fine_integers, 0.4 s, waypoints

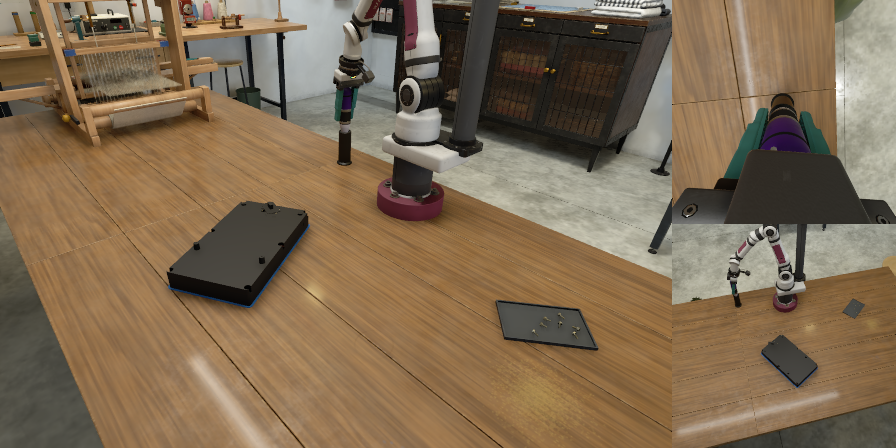R -60 -326 150, -4 -20 -98, -98 18 0, 34. Camera 803 615 538, -57 -64 -52, -75 66 1
-5991,-32578,15030,19047,-22952,1930,3440

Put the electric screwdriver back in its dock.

-5992,-32575,14630,19058,-22935,1946,2440
